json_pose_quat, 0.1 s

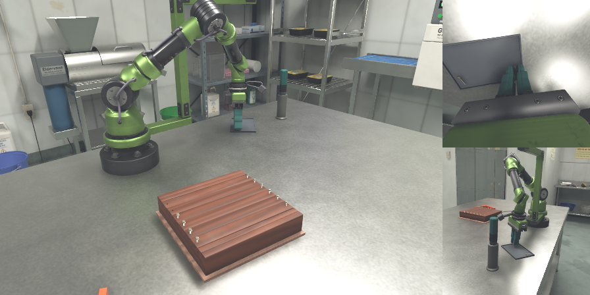R 14 419 25, 11 -9 -99, 79 -60 14, 11. Camera 847 -312 432, -72 56 -41, 62 78 -2
{"arm": {"position": [0.014, 0.419, 0.025], "rotation": [0.064, 0.894, 0.443, 0.029], "gripper": 0.011}}

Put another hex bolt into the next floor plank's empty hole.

{"arm": {"position": [0.014, 0.420, 0.019], "rotation": [0.063, 0.894, 0.444, 0.029]}}
